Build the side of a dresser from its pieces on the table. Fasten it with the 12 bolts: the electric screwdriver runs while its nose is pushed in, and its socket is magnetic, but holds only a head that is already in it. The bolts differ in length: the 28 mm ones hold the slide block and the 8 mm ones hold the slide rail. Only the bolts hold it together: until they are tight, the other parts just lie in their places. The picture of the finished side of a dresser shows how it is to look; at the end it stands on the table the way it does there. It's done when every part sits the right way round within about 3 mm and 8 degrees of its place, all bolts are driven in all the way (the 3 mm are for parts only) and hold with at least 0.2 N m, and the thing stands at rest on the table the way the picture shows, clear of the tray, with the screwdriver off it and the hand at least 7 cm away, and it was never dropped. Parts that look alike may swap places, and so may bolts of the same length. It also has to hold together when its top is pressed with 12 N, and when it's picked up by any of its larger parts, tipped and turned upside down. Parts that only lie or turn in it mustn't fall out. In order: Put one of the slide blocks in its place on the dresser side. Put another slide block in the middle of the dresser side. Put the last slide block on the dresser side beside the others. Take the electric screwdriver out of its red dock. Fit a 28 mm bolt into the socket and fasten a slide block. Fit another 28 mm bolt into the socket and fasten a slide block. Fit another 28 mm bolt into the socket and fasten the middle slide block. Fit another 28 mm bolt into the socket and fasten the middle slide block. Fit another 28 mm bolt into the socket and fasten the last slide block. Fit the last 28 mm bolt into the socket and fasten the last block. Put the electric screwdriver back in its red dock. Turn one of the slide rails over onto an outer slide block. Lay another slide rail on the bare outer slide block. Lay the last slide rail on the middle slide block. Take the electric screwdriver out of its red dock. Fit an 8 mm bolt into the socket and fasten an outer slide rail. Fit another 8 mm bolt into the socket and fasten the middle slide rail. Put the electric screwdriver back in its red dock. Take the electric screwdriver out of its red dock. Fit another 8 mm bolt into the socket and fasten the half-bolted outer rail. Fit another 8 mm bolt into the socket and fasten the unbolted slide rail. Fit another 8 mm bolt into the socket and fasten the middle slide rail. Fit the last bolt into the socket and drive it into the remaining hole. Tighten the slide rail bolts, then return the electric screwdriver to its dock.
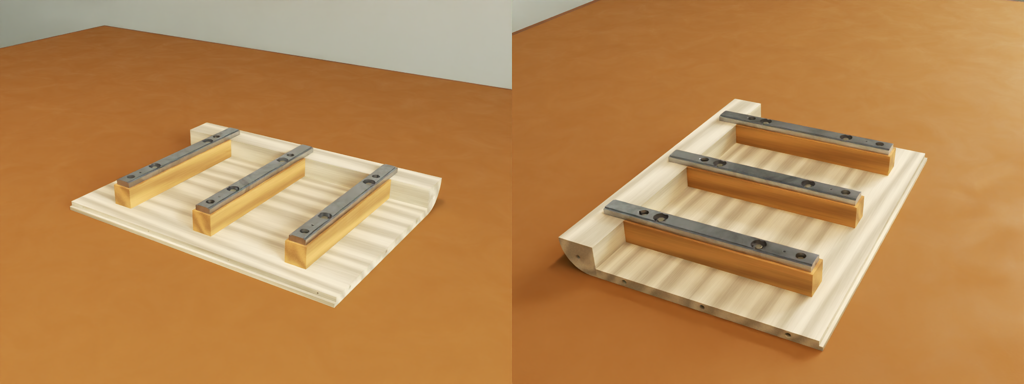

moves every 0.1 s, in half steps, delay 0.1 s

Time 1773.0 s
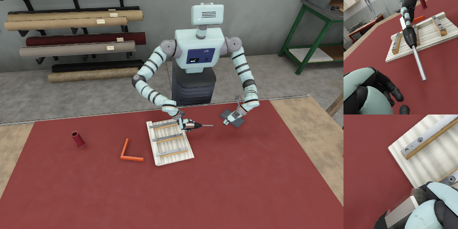C549 R536722423591535520476587457027t513520604i517560605m504559605e453686482 L590728434480596518576504565002t514471591i515450591m505464562e641710506

L511496520499534502500
L511498518499534502500
L511498518500536500500
L511496518500536500500
L511496518499534502500
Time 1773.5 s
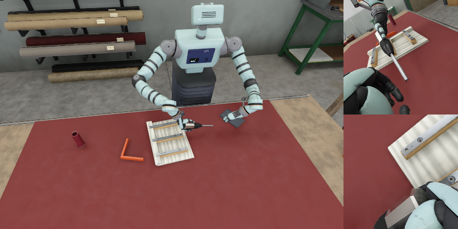C549 R536722423591535520476587457027t513520604i517560605m504559605e453686482 L593728439486596523593505537002t514471591i515450591m505464562e641707503

L511496518499534502500
L511496520499536502500
L511494520500536500500
L510494518502534501500
L510494518502534501500
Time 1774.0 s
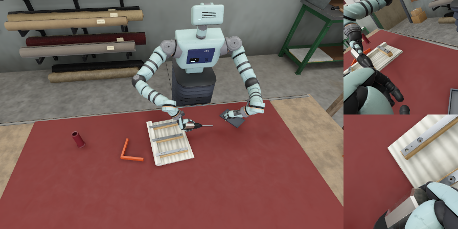C549 R536722423591535520476587457027t513520604i517560605m504559605e453686482 L596728444493596526600507504002t514471591i515450591m505464562e641702500

L511496520499536502500
L511498518499534502500
L511500518502532501500
L510504518502530501500
L507512514500524500500
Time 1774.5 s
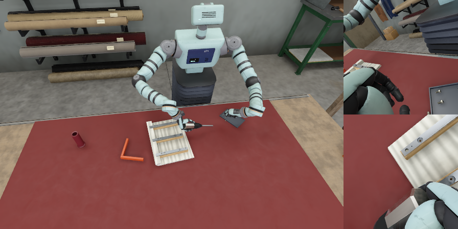C549 R536722423591535520476587457027t513520604i517560605m504559605e453686482 L599729448500596528596508472002t514471591i515450591m505464562e640697496

L506518511500514500500
L503518508500506500500
L500514504e481510498
hold
hold
